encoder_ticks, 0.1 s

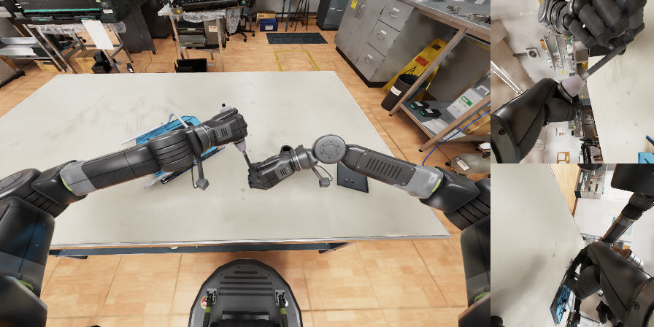R joints 74 49 -77 114 116 -42 -118, 429 -15 822, 49 63 -60, -79 62 0, 0, tips 22 42 107, 19 53 108, 7 45 63, -11 43 56, -22 42 51. L joints 73 44 -70 126 19 -44 -3, 539 32 918, 87 -7 -48, -6 97 -25, 0, tips 36 -63 103, 20 -35 72, 6 -34 71, -9 -30 66, -21 -29 65. Torso joints 180. Base. Camera 157 1 1252, 59 1 -81, 1 -100 0
2885,2605,1173,3349,3364,1569,709,0,22,42,107,19,53,108,7,45,63,-11,43,56,-22,42,51,2882,2547,1246,3480,2263,1551,2013,0,36,-63,103,20,-35,72,6,-34,71,-9,-30,66,-21,-29,65,180,0,0,2048

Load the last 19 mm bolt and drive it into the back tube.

2889,2603,1175,3347,3364,1569,710,0,20,61,92,24,32,91,7,45,63,-11,43,56,-22,42,51,2889,2549,1248,3484,2272,1546,2012,0,34,-65,102,21,-45,55,6,-45,56,-10,-44,55,-22,-41,47,180,0,0,2048
